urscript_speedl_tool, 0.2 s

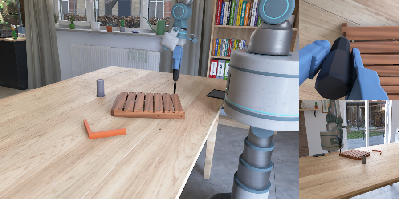R 134 226 1190, -4 100 1, -31 0 -95, 29. Base. Camera 405, 1 32 95, 100 -3 0

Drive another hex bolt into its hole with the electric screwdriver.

speedl(in_tool([-0.002, 0.001, 0.001, 0.00, 0.00, 0.00]), a=5)
rq_move(255)
set_base([0.000, 0.000, 0.00])
